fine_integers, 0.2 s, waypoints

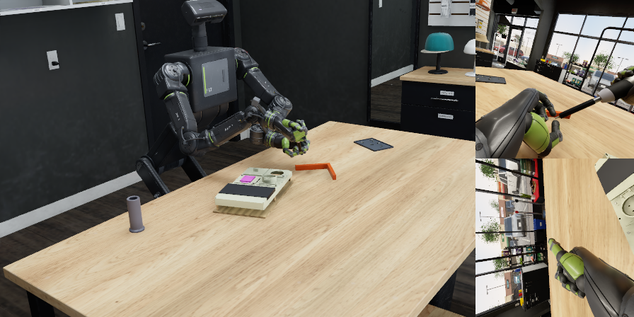R 716 -192 227, 81 54 23, 54 -53 -65, 0, tips 65 95 80, 22 33 70, 5 28 64, -11 27 63, -28 40 72. L 606 -101 69, 79 -43 -44, -59 -75 -32, 1, tips 17 -35 106, 19 -59 108, 7 -44 71, -10 -41 62, -22 -39 56. Base. Camera 1712 -1724 731, -62 71 -32, 76 64 -6
71606,-19202,22682,-15043,1106,-15117,0,6540,9534,7968,2221,3318,6989,504,2830,6373,-1080,2727,6308,-2790,3991,7200,60646,-10126,6885,23687,-10897,16181,145,1742,-3482,10632,1881,-5899,10792,671,-4355,7068,-985,-4070,6215,-2168,-3935,5623,0,0,0

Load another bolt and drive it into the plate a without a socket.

71679,-19712,23121,-15082,1139,-15080,0,6403,9560,7954,2209,3580,6452,511,3286,5759,-1086,2964,5869,-2793,4002,7106,60274,-9779,6850,23690,-10895,16176,190,1752,-3516,10627,1857,-5913,10793,671,-4360,7359,-985,-3970,6515,-2151,-3924,5821,-3,5,0
